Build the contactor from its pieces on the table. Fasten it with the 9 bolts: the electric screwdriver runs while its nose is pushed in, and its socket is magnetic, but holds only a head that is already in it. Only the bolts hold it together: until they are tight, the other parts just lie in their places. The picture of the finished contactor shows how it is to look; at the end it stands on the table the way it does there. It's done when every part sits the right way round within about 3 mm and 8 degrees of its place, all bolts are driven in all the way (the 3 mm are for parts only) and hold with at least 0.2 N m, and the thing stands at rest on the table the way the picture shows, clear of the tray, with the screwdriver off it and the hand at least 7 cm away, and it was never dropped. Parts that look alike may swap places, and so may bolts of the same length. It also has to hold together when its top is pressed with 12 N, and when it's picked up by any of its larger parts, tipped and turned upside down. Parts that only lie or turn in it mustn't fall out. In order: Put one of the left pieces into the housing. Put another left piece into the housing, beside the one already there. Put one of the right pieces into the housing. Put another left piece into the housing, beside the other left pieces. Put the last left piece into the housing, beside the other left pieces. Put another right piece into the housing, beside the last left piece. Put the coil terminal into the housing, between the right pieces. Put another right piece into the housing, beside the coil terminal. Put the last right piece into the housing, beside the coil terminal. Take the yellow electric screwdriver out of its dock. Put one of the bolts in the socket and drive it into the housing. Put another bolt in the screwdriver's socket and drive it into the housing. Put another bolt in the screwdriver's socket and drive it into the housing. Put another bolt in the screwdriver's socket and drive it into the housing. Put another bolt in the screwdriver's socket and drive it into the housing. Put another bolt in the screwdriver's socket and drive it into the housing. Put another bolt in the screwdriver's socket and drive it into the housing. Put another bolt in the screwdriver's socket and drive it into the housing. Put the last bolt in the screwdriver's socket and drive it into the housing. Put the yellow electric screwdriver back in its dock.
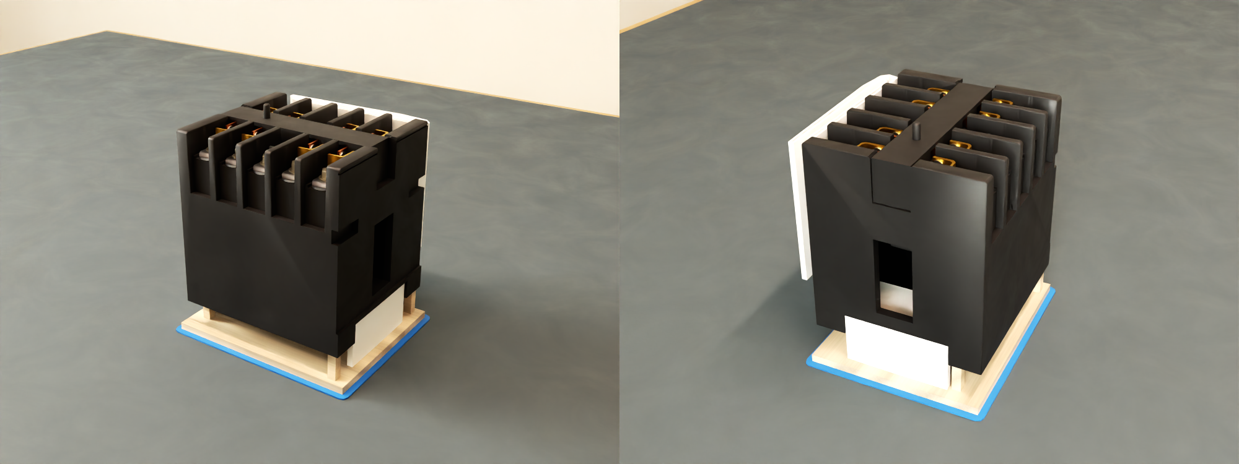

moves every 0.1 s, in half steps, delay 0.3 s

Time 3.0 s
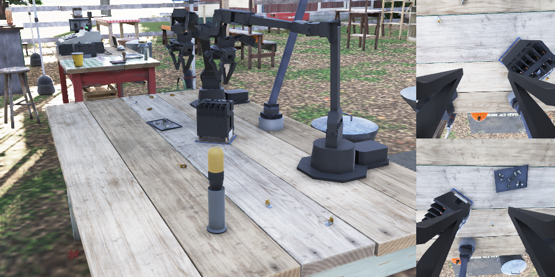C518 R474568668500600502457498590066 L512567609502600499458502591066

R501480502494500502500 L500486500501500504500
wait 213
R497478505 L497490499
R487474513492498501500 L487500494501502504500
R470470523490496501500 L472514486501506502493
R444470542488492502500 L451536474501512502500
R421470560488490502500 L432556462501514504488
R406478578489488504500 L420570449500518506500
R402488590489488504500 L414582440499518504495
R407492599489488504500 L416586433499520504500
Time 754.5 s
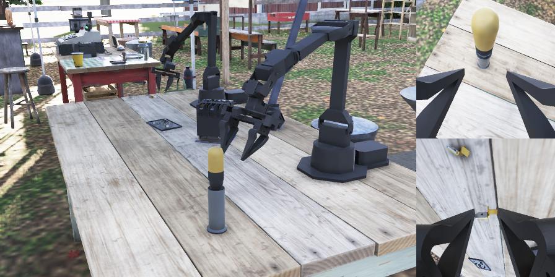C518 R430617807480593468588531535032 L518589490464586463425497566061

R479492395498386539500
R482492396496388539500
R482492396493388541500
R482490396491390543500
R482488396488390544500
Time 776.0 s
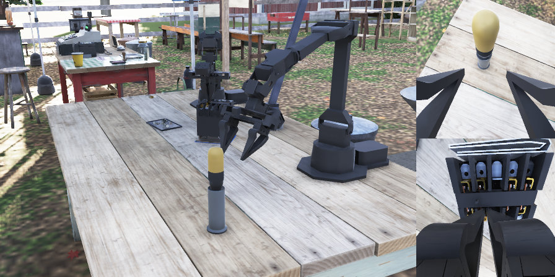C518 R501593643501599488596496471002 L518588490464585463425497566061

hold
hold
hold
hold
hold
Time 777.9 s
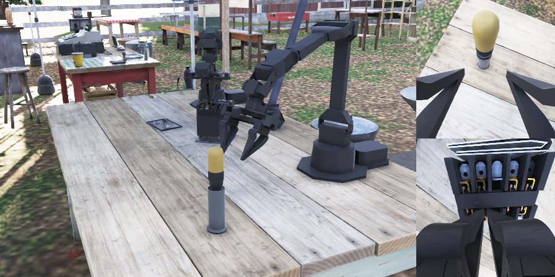C518 R501593643501599487595496470002 L518588490464585463425497566061

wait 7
R500460500492500501514
R500460500492500501507
hold
R500460500
hold
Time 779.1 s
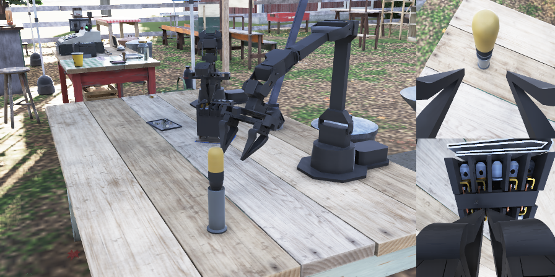C518 R501593643500599487595496470008 L518588490464585463425497566061

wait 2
R501464497
R501468496491500499500
R501464496
R501460496494500500500
R501452496
R501450496494498500500
R501460496
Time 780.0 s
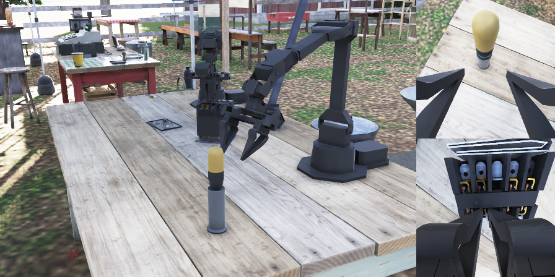C518 R501592643501599487595496471008 L518588490464585463425497566061

hold
hold
hold
hold
hold
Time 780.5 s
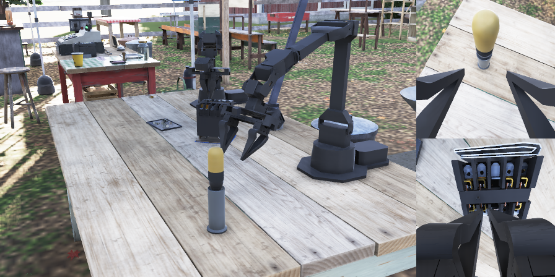C518 R501589643500599487596496471008 L518588490464585463425497566061

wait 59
R497476497494500500500
R492472496496504499500
R476466498495512497500
R451460498495524497500
R417458503494540496503
R384456512492554494500
R365462520492564494503
R356466530490568495500
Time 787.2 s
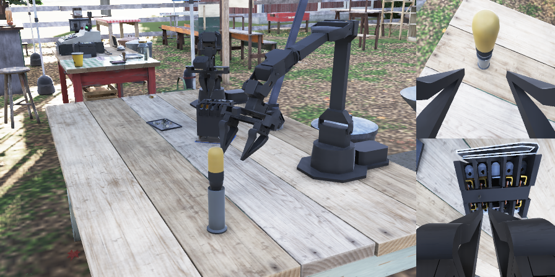C518 R498587643501599487594495465008 L518588490464585463425497566061

R356464536490570495500
R358466542490570495500
R360470547491570497504
R362470553491570497500
R364470559491570497500
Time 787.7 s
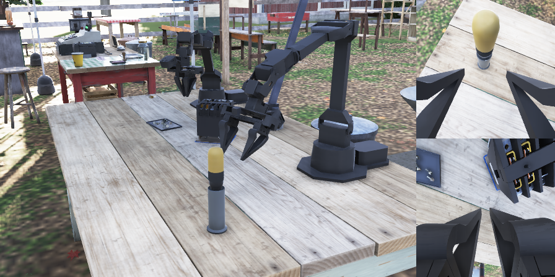C518 R473587647499599488570492429012 L518588490464585463425497566061

R366472564491572497500
R368474572491572497504
R372474577491572497500
R378474581491572499500
R385476585491572499500
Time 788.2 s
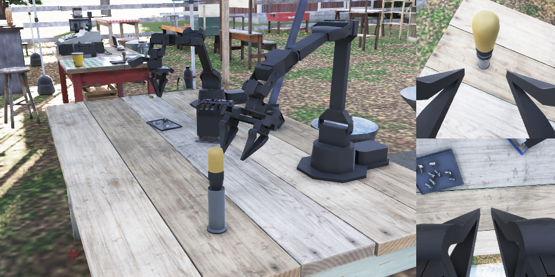C518 R446590657497599489528490404020 L518588490464585463425497566061

R392478591491572499504
R393478597491572499500
R395476603489572499500
R397478608490574501500
R402478611490574501504
